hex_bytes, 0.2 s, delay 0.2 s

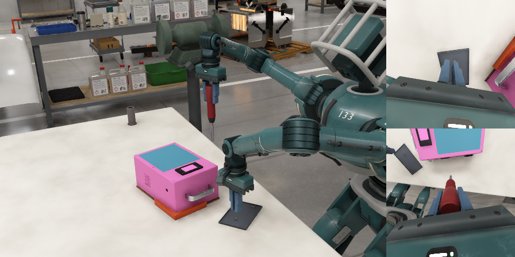R 40 506 1527, -2 100 -2, -68 1 74, 34. L 98 764 1211, 0 100 0, -65 0 76, 8. Base. Camera 833, -2 38 93, 100 5 0

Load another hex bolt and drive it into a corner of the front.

800800800800800800FF377E83D8998037FE4C5EB2800800800
